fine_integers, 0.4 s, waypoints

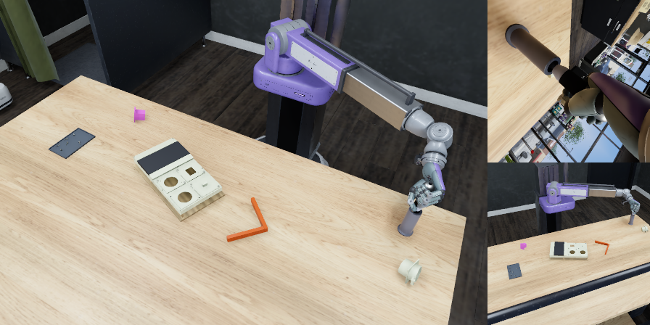R 598 619 166, 80 -53 -28, 43 83 -34, 0, tips 36 65 102, 19 32 74, 5 29 74, -8 26 70, -18 29 64. Base. Camera 1429 524 1021, -63 -33 -71, -47 88 1
59817,61882,16605,2105,18908,-6542,0,3643,6529,10182,1920,3151,7354,518,2857,7438,-762,2584,6975,-1818,2910,6442,0,0,0

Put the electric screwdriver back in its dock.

59882,61927,15787,2097,18961,-6522,0,3478,6840,10031,1952,3180,5801,520,2851,7425,-793,2570,6851,-1532,3002,6218,0,2,0
